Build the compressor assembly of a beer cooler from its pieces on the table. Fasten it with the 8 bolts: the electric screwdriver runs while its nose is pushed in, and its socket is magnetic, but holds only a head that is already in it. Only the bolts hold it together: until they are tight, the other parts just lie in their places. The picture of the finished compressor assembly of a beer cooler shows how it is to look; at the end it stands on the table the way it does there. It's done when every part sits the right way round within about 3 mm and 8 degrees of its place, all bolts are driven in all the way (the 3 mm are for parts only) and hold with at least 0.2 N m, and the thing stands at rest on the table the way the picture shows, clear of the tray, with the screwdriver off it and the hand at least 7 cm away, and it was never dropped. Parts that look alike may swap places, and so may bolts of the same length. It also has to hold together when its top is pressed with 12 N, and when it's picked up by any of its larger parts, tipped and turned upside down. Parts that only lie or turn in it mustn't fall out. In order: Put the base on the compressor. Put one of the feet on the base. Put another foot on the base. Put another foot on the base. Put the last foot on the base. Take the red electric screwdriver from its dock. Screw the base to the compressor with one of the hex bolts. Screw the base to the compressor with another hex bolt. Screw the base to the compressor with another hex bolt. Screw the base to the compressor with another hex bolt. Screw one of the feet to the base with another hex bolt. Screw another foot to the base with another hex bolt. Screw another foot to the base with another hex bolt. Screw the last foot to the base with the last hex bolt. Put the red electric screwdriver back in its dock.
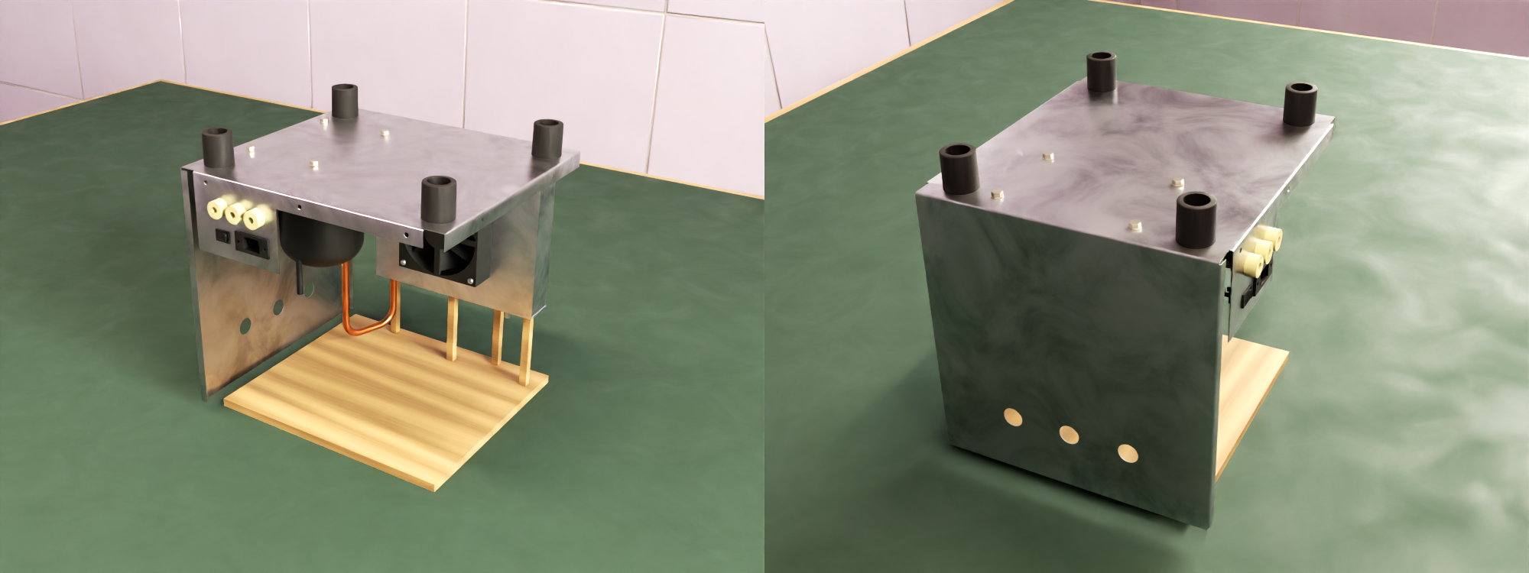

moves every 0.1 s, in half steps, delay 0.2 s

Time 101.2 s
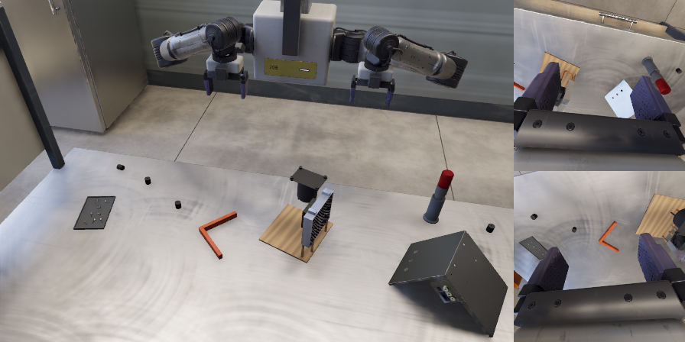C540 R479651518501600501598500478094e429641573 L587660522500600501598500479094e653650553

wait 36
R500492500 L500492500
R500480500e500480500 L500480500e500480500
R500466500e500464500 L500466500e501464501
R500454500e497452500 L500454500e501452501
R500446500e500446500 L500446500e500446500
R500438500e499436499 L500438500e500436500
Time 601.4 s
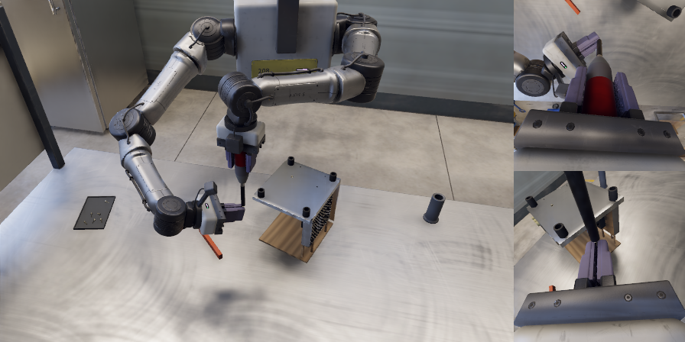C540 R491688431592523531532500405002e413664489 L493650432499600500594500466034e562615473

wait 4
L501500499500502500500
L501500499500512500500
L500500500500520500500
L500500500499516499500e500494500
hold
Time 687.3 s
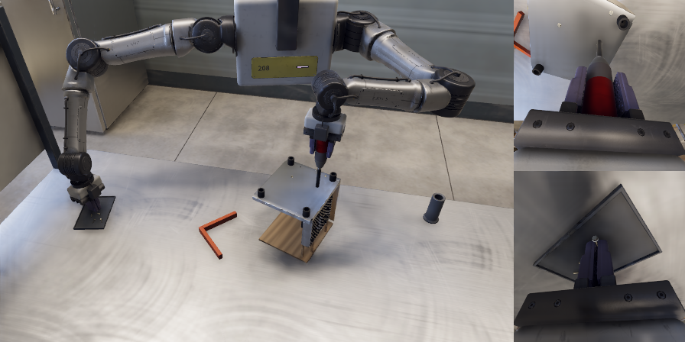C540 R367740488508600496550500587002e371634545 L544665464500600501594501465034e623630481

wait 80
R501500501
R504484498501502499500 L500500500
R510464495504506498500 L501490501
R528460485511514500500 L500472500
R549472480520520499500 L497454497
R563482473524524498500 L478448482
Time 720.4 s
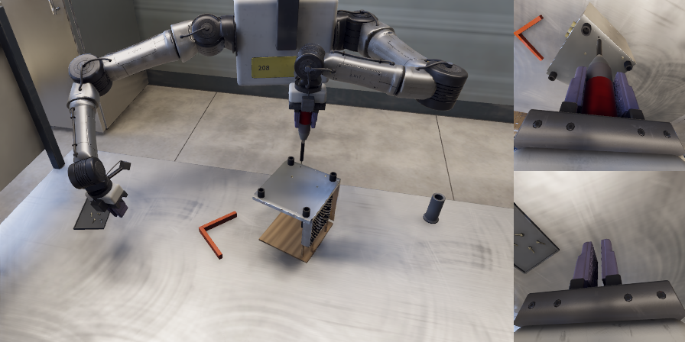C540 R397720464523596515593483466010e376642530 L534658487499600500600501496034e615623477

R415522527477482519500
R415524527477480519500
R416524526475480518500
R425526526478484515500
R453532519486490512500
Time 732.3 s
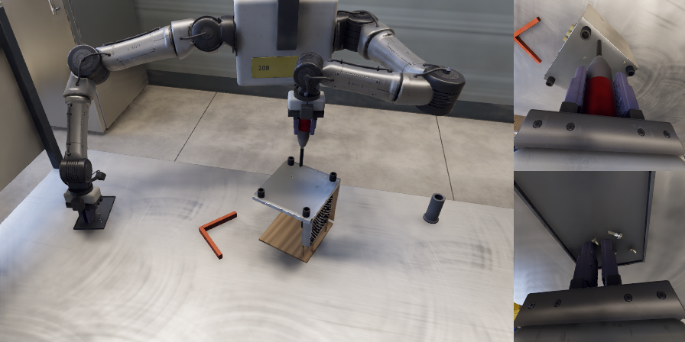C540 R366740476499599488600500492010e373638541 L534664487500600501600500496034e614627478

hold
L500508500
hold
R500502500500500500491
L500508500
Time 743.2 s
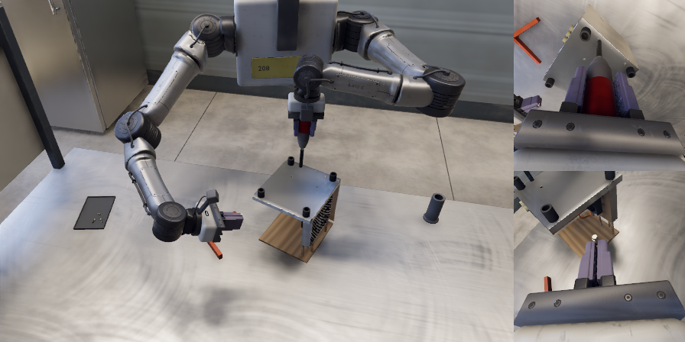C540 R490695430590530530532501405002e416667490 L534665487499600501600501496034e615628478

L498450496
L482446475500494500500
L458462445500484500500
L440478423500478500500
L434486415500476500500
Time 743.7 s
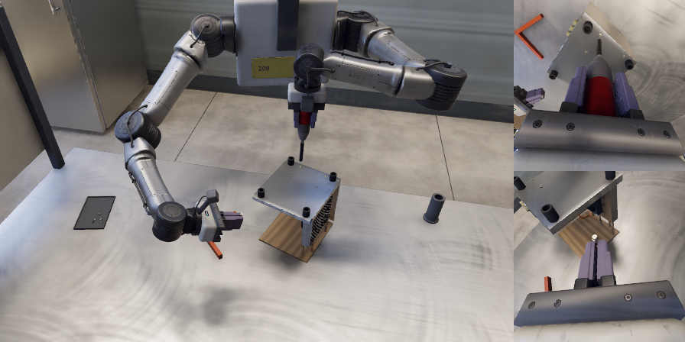C540 R490695430590530530532501405002e416667490 L533657485499600500600501498034e613622477

L434490412497474500500
L437492409497474500500
L437492409499474501500
L437494409499474501500
L434492409499474501500
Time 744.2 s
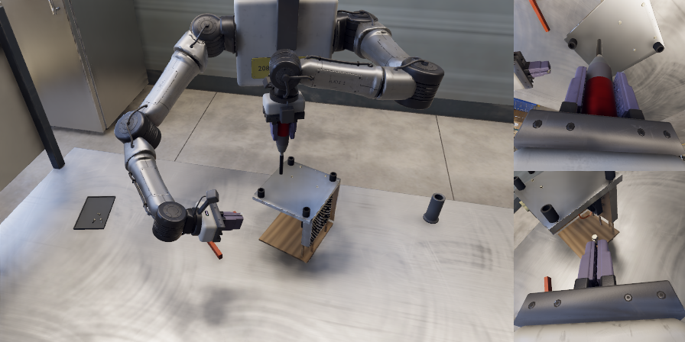C540 R490695430590530531532501405002e416667490 L516653464500600500598500520034e596619472

L434490412497476500500
L439492419497476500500e410480504
R500500500e499496499 L446494426497478500500
R506494503 L460494444499484501500
R512486505500500497500 L472496463499492501500
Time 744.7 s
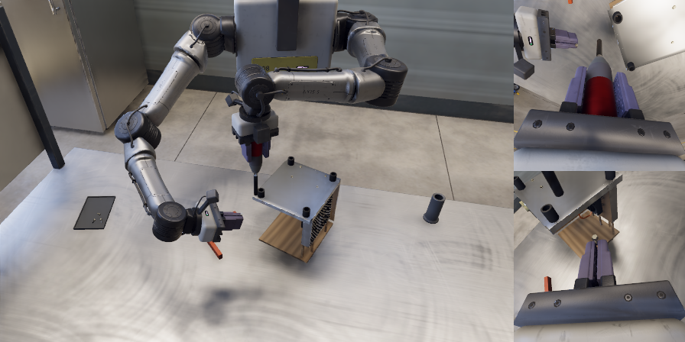C540 R490695430590530531532501405002e416667490 L500651443500600500592500540034e573616472

R512490505 L486502479
R506496503500500497500
hold
hold
hold
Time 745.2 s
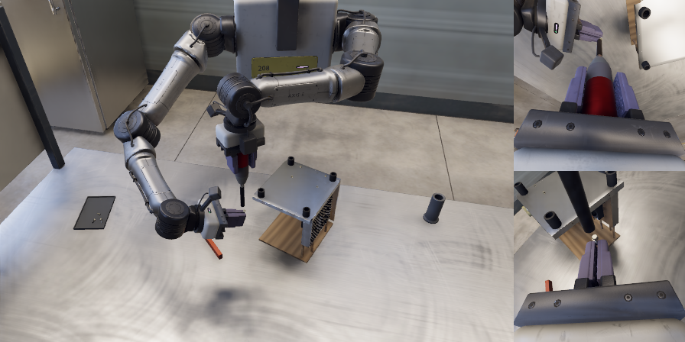C540 R492693431591529531532500405002e416666490 L492651432499600500588501548034e562614473

hold
L500498500
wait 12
R500498500
R497492500
R494484500
R494480500
R496482499
R499488499
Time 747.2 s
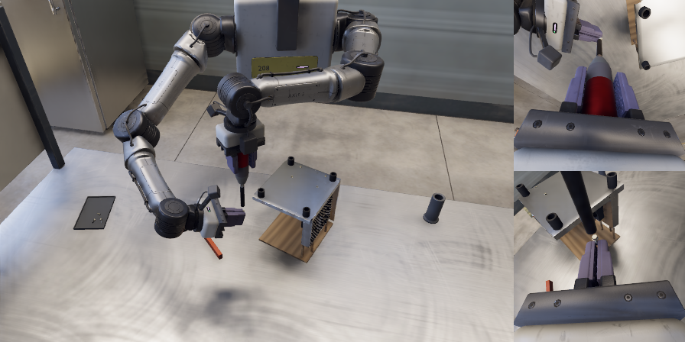C540 R491691431591529531532500405002e415666490 L492651432499600500588501548034e562614473

R500494500
R500496500
R499498501
R497498500
R497500497
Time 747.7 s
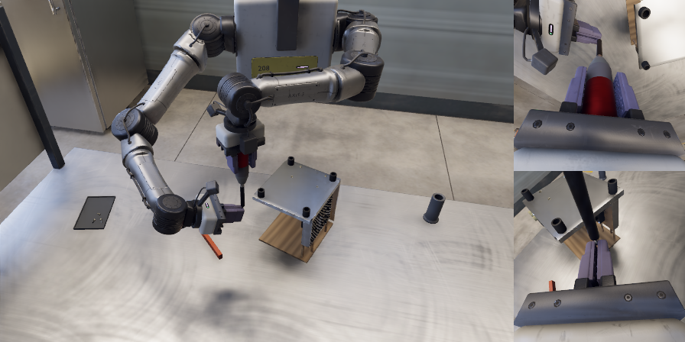C540 R491689431591529531532500405002e414665490 L492651432499600500588501548034e562614473

R498498496
R501498496
R503498497
R504498498
R501500501
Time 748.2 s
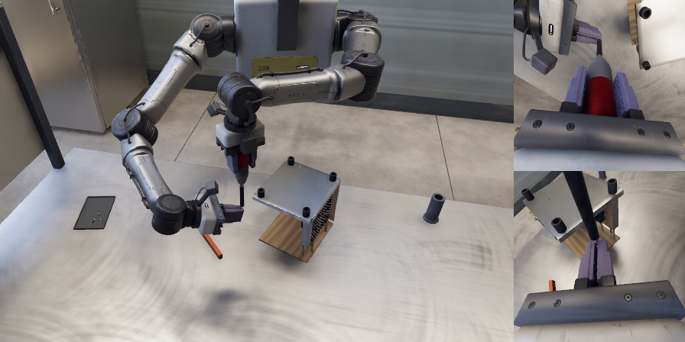C540 R490689431591529531532500405002e414664490 L492650432498600499588502548034e562614473

R500500503
R497500503
R497498500
hold
R500498497
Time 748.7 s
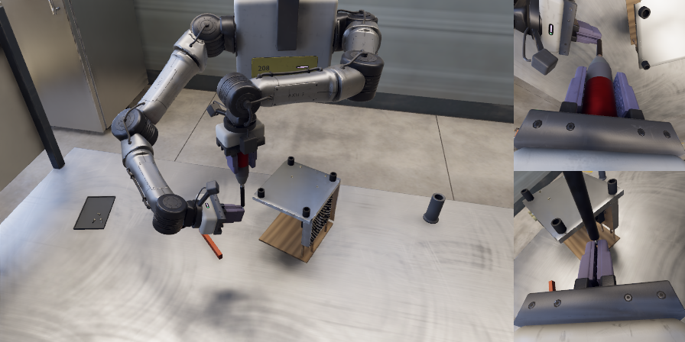C540 R491689431591529531532500405002e414665490 L492651432499600500588501548034e562614473

hold
R501500499
hold
hold
hold
hold
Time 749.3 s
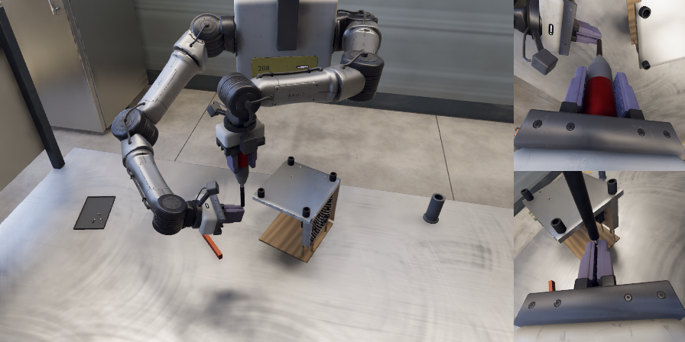C540 R491689431591529531532500405002e415665490 L492651432499600499588501548034e562614473

hold
hold
L500500500500502500500
L500500500500512500500
L501500499501520499500
L501500499501516499500
R499500499
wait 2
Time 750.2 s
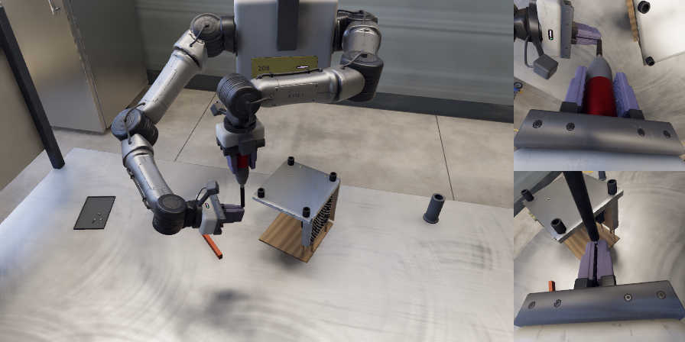C540 R491689431591529531532500405002e415665490 L492651432499600500592501539034e562615473

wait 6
R500500497
R500500494
R500500494
hold
hold
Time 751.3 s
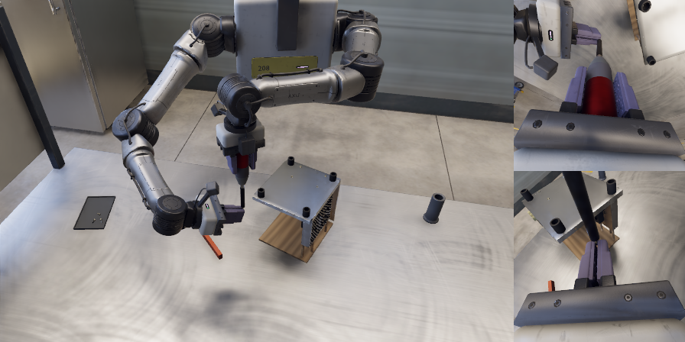C540 R491689430591529531532500405002e415665490 L492651432499600499592501539034e562615473

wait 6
R499500501
R499498504
hold
R499498501500500500514
R499498499500500500508
hold
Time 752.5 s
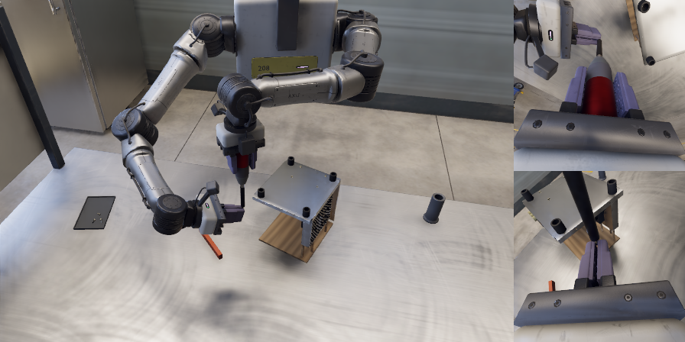C540 R491689431591529531532500405002e415665490 L492651432499600500592501539034e562615473

hold
R500500500
R496506499
R490512496
R490510496
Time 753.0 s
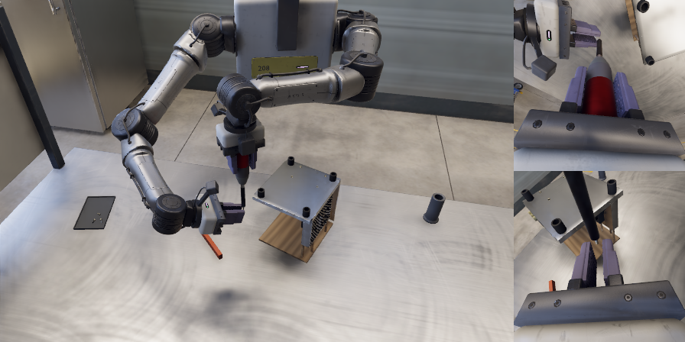C540 R491688431591529531532500405010e414664490 L493651432500600500592500539034e562615473

hold
hold
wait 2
R500500500
hold
hold
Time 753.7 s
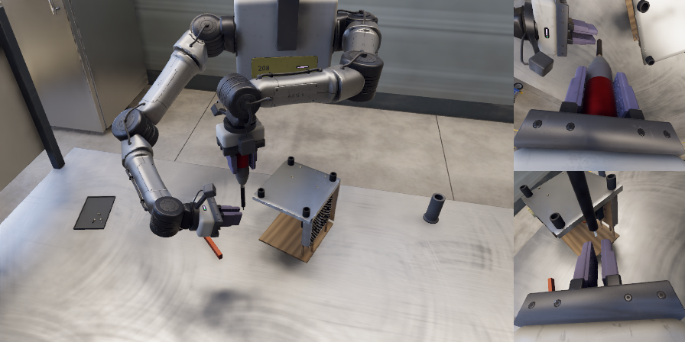C540 R489690430591529531532500405010e415665490 L492651432500600500592500539034e562614473

hold
hold
hold
hold
hold
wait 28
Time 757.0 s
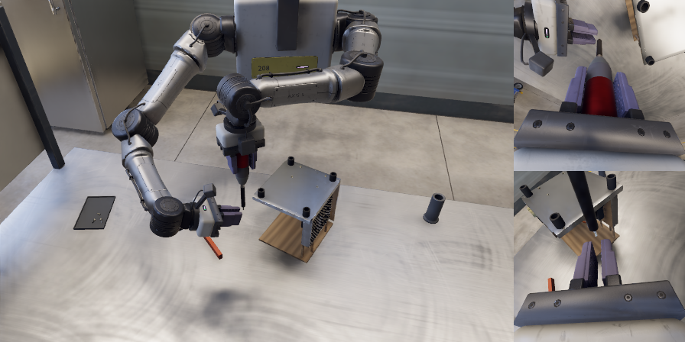C540 R489690430591529531532500405010e415665490 L492651432500600500592500539034e562614473

hold
hold
hold
hold
hold
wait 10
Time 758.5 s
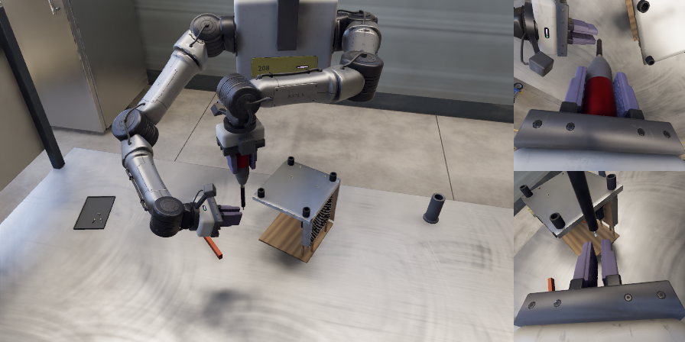C540 R489690430591529531532500405010e415665490 L492651432500600500592500539034e562614473

hold
hold
hold
hold
hold
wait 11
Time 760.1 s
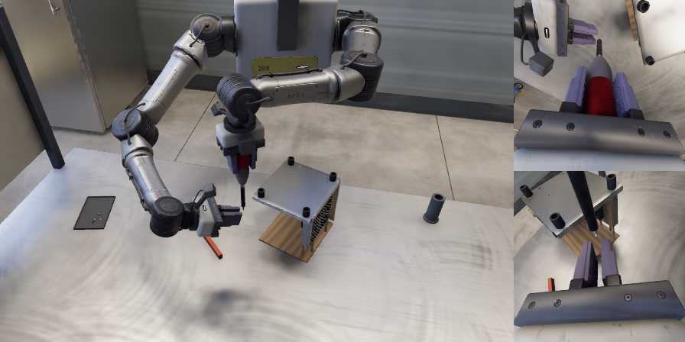C540 R489690430591529531532500405010e415665490 L492651432500600500592500539034e562614473

hold
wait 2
R486510501500502503500 L512492508
R465524503502504507500 L528486517
R440532515502508515500 L548486531
R418532530504514525500 L563492544
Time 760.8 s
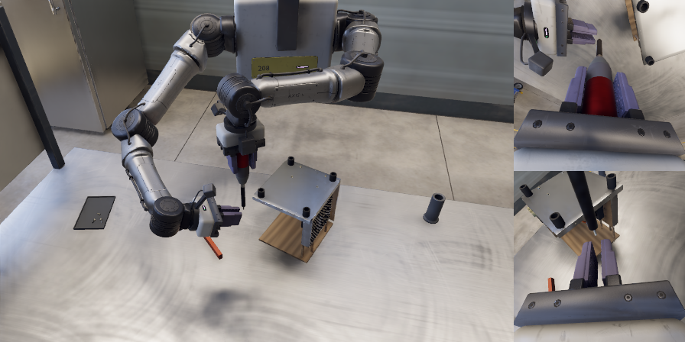C540 R488691430591530530532500405010e414665491 L493651433500600500592500539034e563614473

R404532539504518531500e416466556 L573498551
R403534543503518532500 L573500551
R404532542503516532500 L575502548
R404530539503516532500 L575502548e590504509
R403532541503518532500e444460557 L575502548
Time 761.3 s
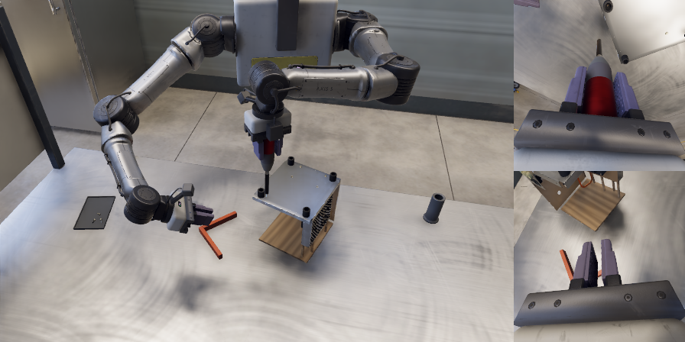C540 R467699438585548520518509402010e397659503 L509649443499600499592501539034e585616471

R398534542503518532500 L575502548e584504518
R400538546506518532500 L575504548
R400532544504518534500 L574496547
R403536543504518534500 L573502545
R403532543503518532500 L570500545
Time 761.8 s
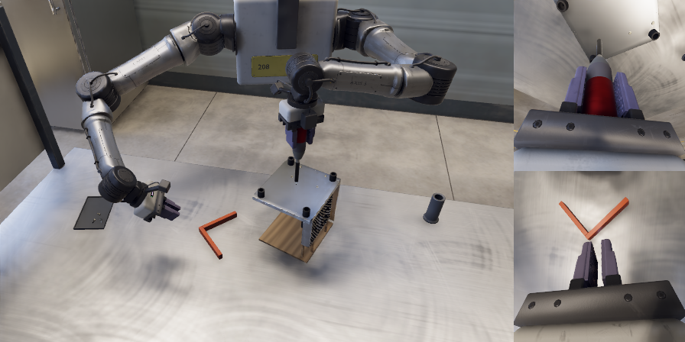C540 R441707450570571510499515401010e383648518 L529650456500600500592501539034e607617475

R401532545503518532500 L571500547
R400532544503518532500 L571502547
R400534544506518532500 L564508540
R400534544506518532500 L551514533
R397532544504518534500 L532518521
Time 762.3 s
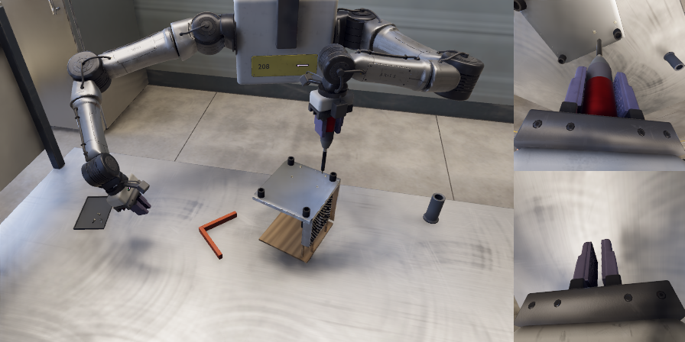C540 R415716462547588502477514404010e375639531 L548650468500600500592501539034e627619483

R396528545501516534500 L514518508
R397528544503516532500 L503512500
R398528545503518532500 L500504497
R401528545504518534500
R405526543504518531500
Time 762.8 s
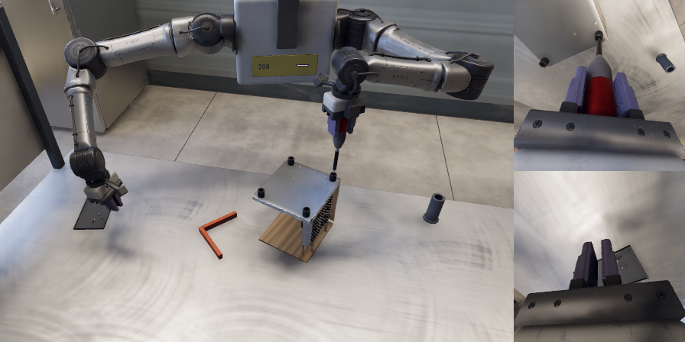C540 R391724473522598500461509409010e372633540 L556655473500600500592500539034e634622488

R426530533502514524500 L500498500
R458534519501508514500
R486528506500502506500
hold
hold
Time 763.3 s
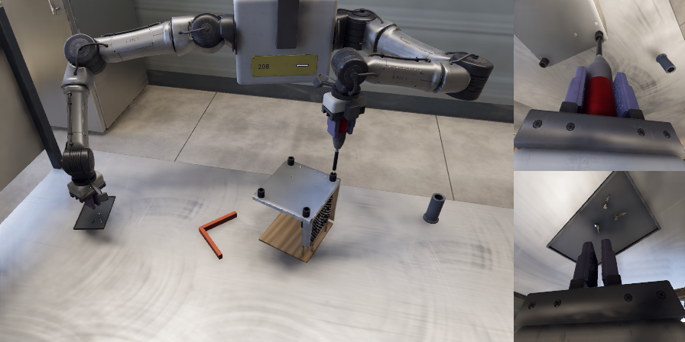C540 R368732484496600502446500416010e372632543 L556655472500600500592500539034e634622488

hold
R500500500
hold
hold
hold
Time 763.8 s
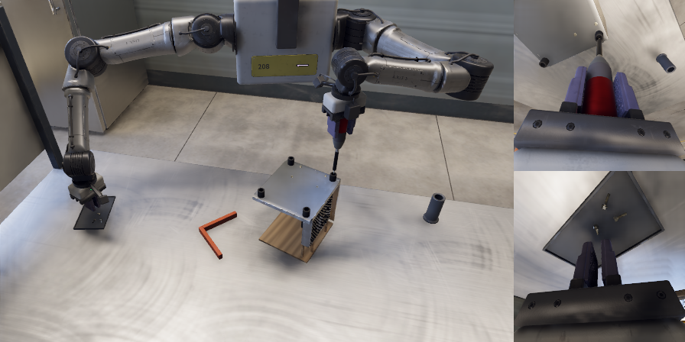C540 R368734484496600502446500416010e372633542 L556655472500600500592500539034e634622488

hold
hold
hold
hold
hold
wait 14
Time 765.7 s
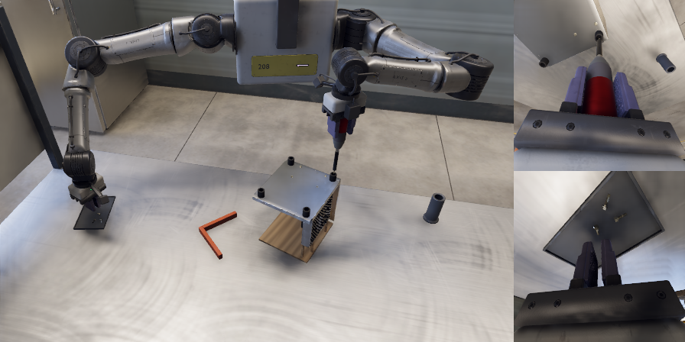C540 R368734484496600502446500416010e372633542 L556655472500600500592500539034e634622488

hold
hold
hold
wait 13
L500502500
L500508500
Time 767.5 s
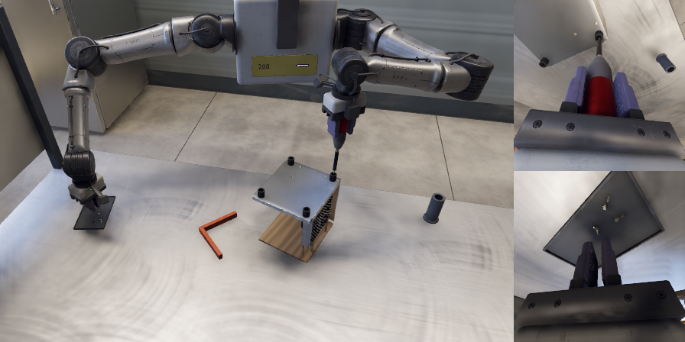C540 R368734484496600502446500416010e372633542 L556655472500600500592500539034e634622488

L500514500
L500516500
L500512500
L500506500
hold
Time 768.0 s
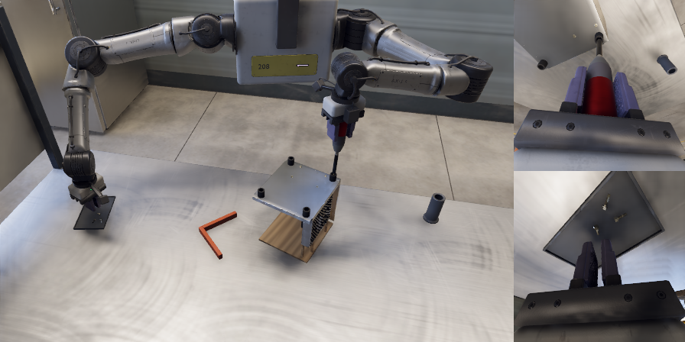C540 R368734484496600502446500416010e372633542 L556658472500600500592500539034e635624488

hold
hold
hold
hold
hold
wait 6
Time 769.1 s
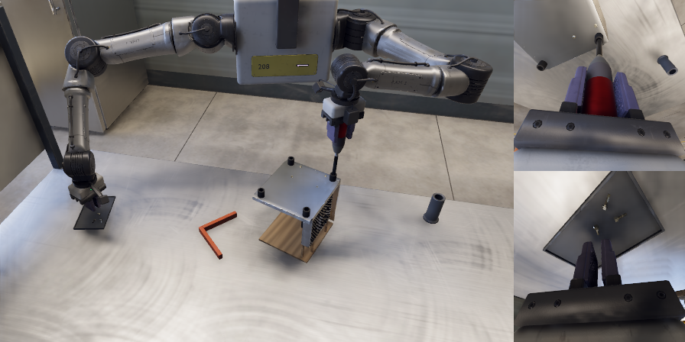C540 R368734484496600502446500416010e372633542 L556659472500600500592500539034e635625488

R500502500
R499508499
R499516499501500501500 L499500499
R500518500
R503518500 L500502500
R500516500
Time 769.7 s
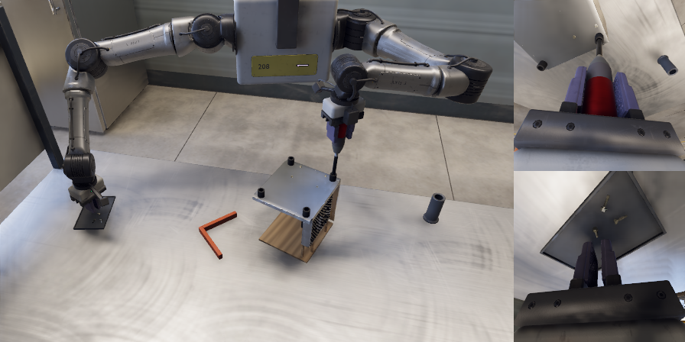C540 R367736484495600503446500416010e372634542 L556659472500600500592500539034e634625488

R499514499 L500502500
R499510499 L501502499
R500508500 L501502499
R500506500 L500502500
R500504500 L500502500
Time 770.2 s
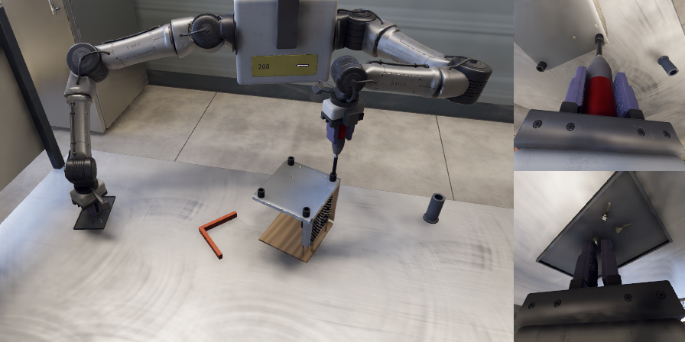C540 R367740484495600503446500416010e373637540 L556660472500600500592500539034e635625488

hold
hold
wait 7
L500502500
L500504500
L500504500
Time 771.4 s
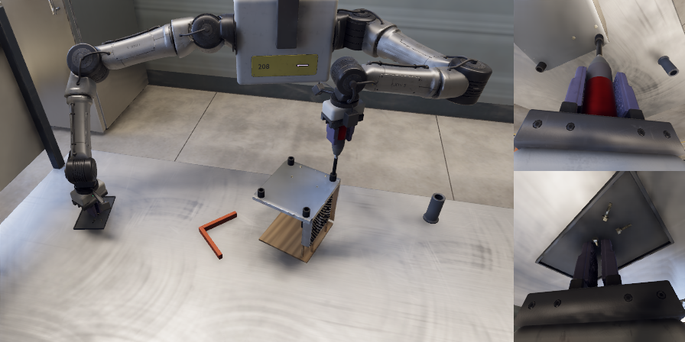C540 R367740484495600503446500416010e373637540 L556660472500600500592500539034e635626488

L501502501
L503502503
L500502503
hold
L496502502
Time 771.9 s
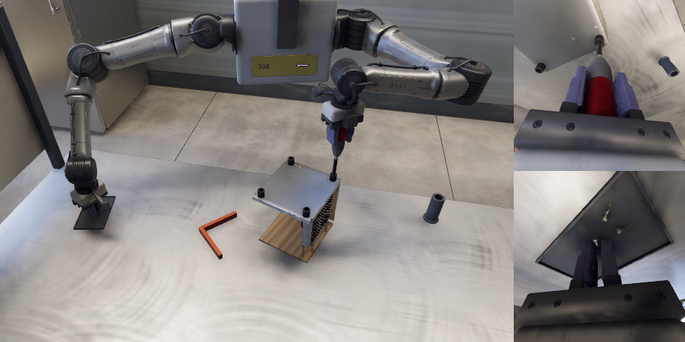C540 R367740484495600503446500416010e373637540 L556661473499600500592501539034e635626489

L496502499
L497502494
L501502493
L505502494
L507502498
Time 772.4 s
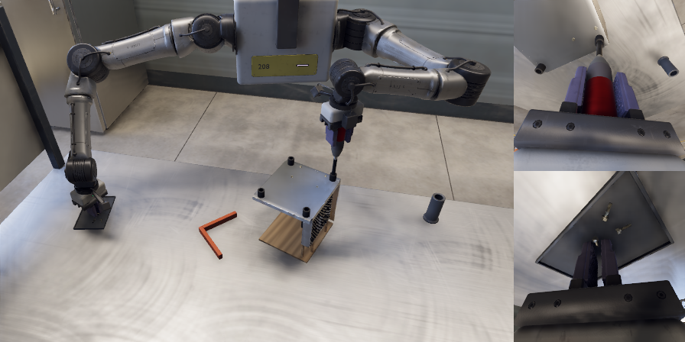C540 R367740484495600503446500416010e373637540 L555662472501600501592499539034e634626488

L506502503
L503502506
L500502506
L496502504
L493502502
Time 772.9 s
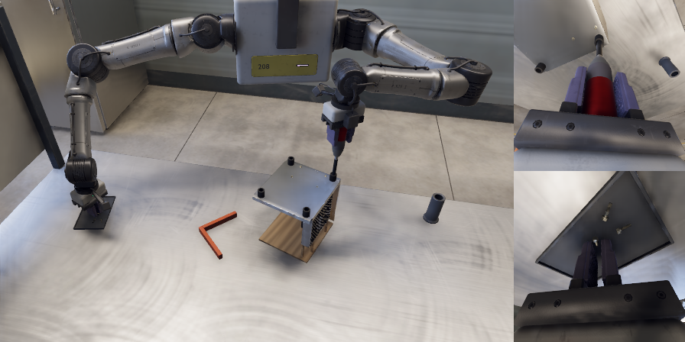C540 R367740484495600503446500416010e373637540 L556662472499600500592501539034e635627489

L494502497
L497502494
L501502493
L504500496
L506500500
